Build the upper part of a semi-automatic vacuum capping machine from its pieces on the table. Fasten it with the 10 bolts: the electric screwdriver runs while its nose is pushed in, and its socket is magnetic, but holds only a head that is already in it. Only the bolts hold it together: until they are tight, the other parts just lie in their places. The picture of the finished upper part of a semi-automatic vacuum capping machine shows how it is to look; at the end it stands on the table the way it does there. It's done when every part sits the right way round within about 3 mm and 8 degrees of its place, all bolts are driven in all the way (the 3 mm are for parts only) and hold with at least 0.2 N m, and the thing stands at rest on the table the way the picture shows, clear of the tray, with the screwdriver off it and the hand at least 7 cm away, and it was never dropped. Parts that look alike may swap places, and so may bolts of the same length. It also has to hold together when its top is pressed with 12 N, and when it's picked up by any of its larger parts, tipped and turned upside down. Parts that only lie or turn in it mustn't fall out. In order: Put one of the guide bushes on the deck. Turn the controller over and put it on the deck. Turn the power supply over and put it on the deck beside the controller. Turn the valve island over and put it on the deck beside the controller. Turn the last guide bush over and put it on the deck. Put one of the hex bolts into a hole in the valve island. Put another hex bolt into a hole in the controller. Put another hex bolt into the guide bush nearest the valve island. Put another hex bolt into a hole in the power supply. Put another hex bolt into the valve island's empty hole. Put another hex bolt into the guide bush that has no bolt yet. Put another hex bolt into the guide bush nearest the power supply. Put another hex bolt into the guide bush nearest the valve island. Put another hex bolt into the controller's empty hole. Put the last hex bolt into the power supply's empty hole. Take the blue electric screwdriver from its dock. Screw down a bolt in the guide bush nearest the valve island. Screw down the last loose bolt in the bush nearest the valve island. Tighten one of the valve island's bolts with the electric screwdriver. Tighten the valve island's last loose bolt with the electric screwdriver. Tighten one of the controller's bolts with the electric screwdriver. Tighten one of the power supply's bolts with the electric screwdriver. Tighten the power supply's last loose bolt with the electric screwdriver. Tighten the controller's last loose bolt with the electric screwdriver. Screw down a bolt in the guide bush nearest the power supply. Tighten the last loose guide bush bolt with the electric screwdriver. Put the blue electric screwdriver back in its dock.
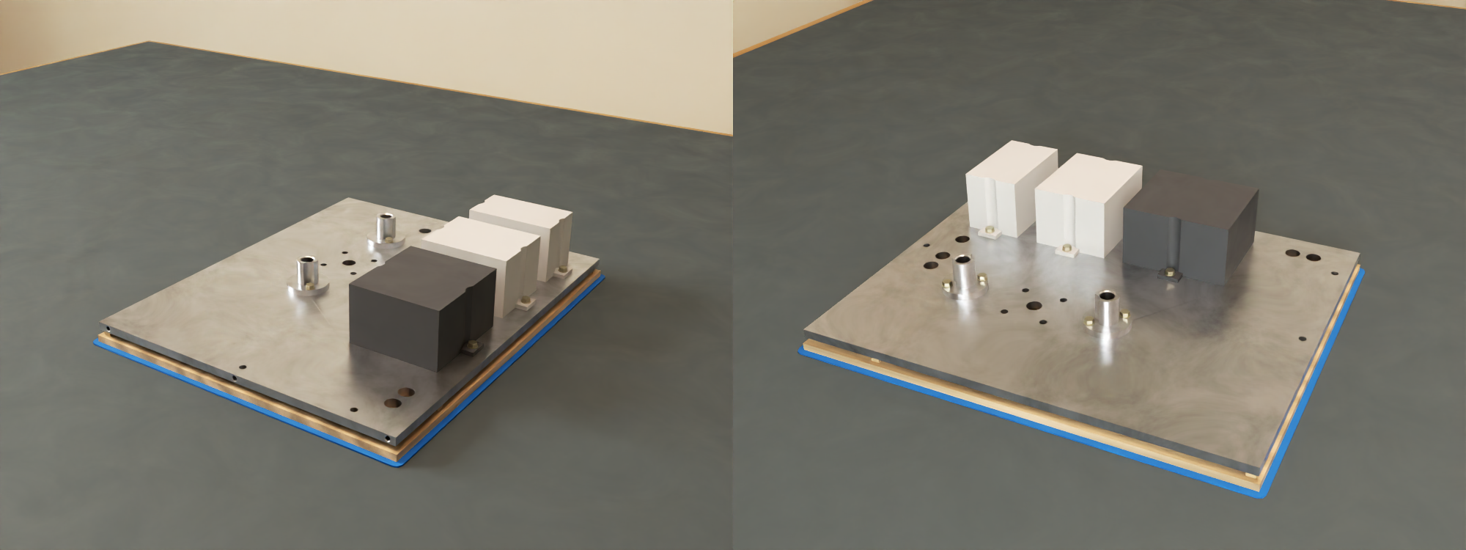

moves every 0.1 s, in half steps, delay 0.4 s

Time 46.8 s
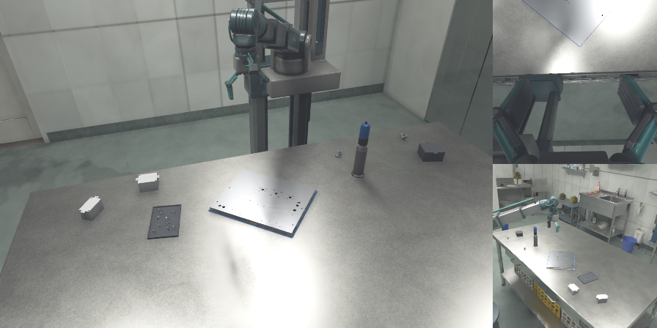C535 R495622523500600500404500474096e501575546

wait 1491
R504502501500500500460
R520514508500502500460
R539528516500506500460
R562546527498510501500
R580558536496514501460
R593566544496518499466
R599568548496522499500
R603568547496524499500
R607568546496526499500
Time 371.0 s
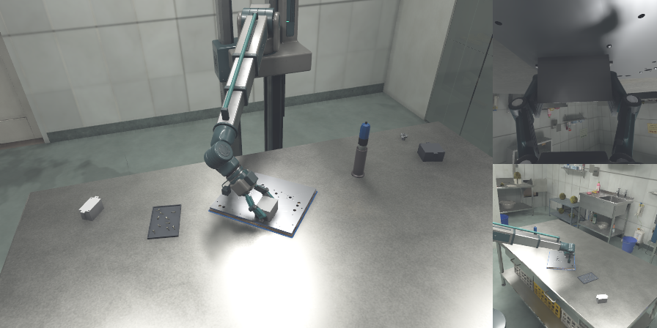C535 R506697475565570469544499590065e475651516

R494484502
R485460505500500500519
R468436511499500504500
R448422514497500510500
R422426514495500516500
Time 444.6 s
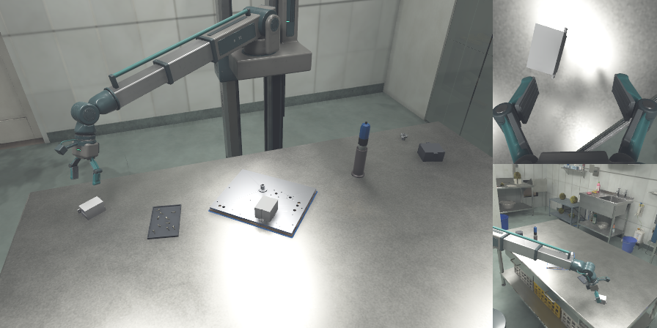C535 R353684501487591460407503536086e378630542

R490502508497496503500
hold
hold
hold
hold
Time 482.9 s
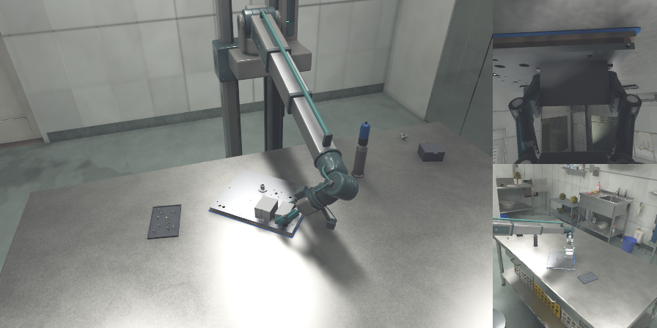C535 R522699468436570531456499410071e552653474

R509476495
R518448492500500500518
R531418487494498496500
R543400485490496491500
R563398493484492484500
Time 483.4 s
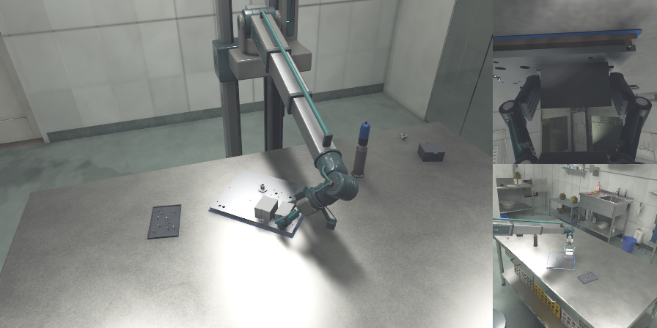C535 R522698468436570531456499410078e552652474

R584404503482488479500
R603422517481484475500
R618436529483482474500
R624452535482480472500
R628460539483480470500
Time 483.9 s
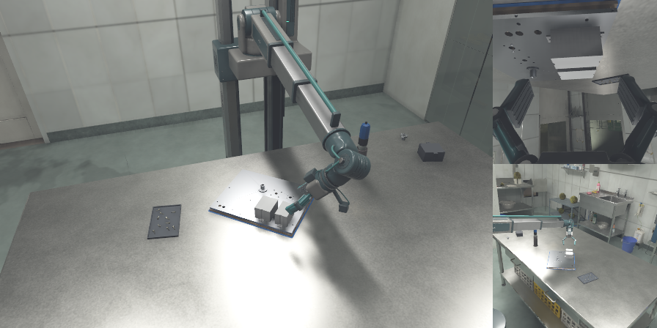C535 R532679466441577523459496409096e559632477

R625470544485480469500
R627476549486480467500
R626484554486480467500
R626488558488482466500
R626492560488482466500
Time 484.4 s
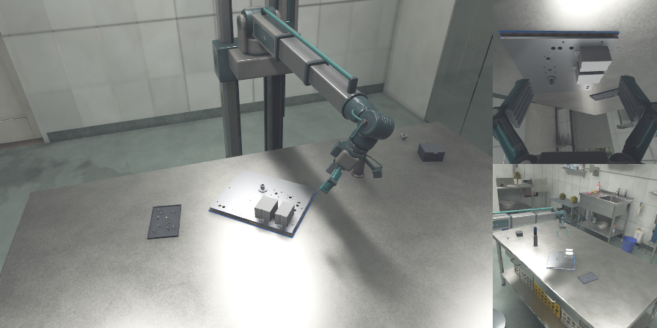C535 R557668473455589506470491405096e573616493

R627494562490484463500
R626498565491484463500
R625500567491484463500
R623504568494486464500
R622506572494486464500
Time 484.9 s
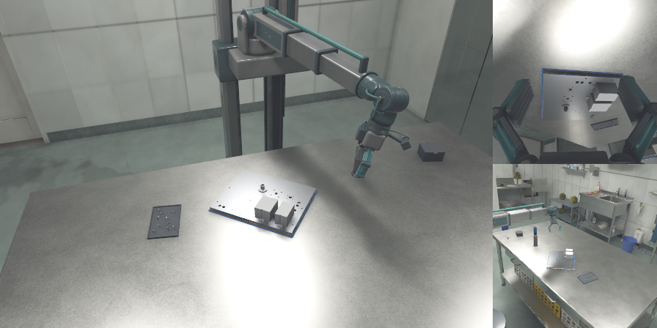C535 R583666485478597493481488402096e584610512

R620508573496488465500
R618508573498488465500
R616510574499488466500
R616514579501490466500
R615518581502490468500
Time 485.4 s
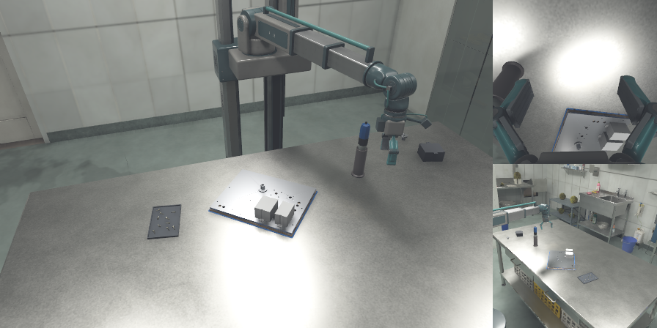C535 R609666500504599487488487401096e593609528

R615520581502492470500
R612524584503492472500
R610528587505492473500
R607532590506492475500
R605532589507492477500
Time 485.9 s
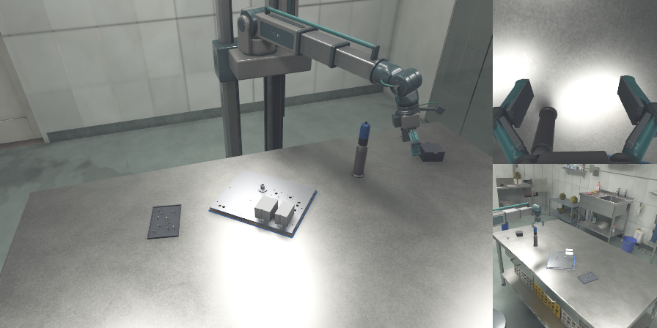C535 R633669516527596488493490401096e602614542

R595538586506492481500
R585540581507492483500
R568542570506494487500
R553542556508496491500
R537536540506496494500
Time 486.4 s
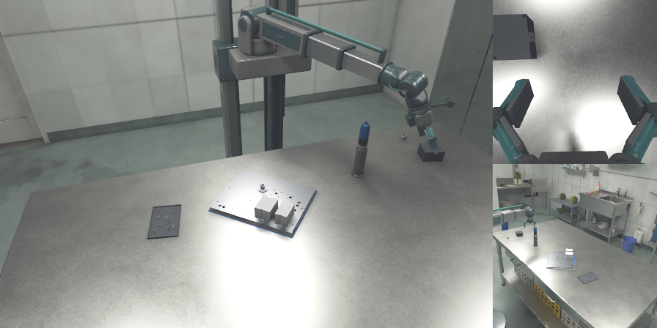C535 R655675534543590494497494400096e613622556

R522532526505498496500
R511522513
R504512505502500499500
hold
R500500500
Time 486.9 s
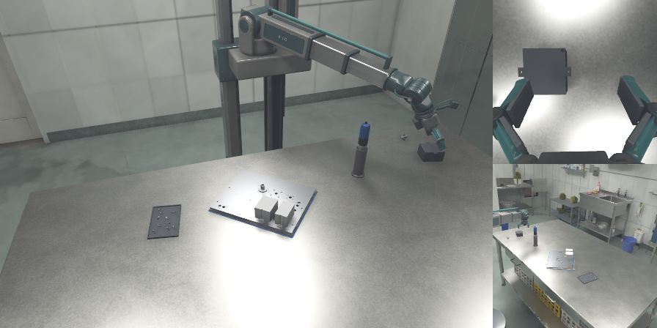C535 R666683545549587499500499400096e620630563

hold
hold
hold
hold
hold
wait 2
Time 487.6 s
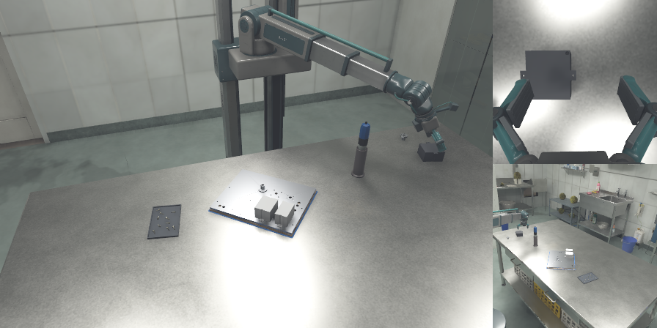C535 R666685546550587500500499400096e620632563

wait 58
R495504510501500491500
R488510521502498482500
R481516536502500470500
R477520544501500460500
R480528547500504456500
R486540541498508456500
R503554528498508469500
R518566515500506481500
R525564504
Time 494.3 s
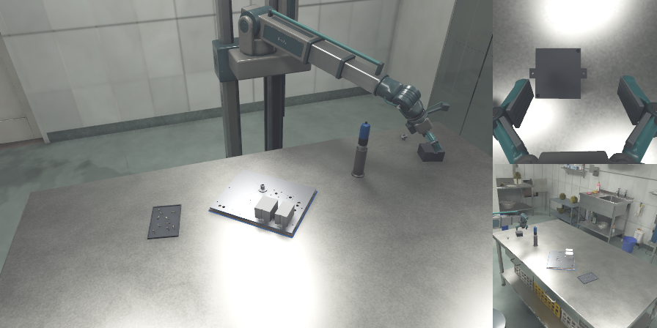C535 R663687552564577501501500400096e608640569

R523556500
R515536499
hold
hold
R500500500500500500462
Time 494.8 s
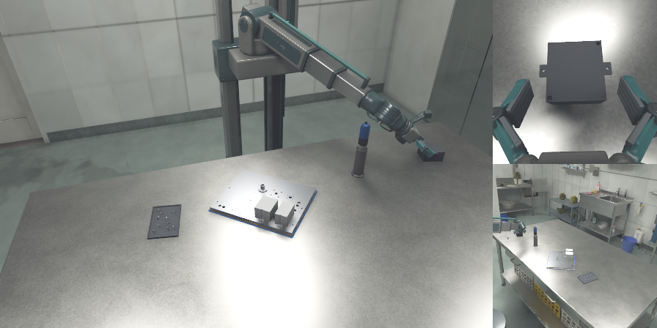C535 R665699556576564497497500400096e605655574

hold
hold
hold
hold
hold
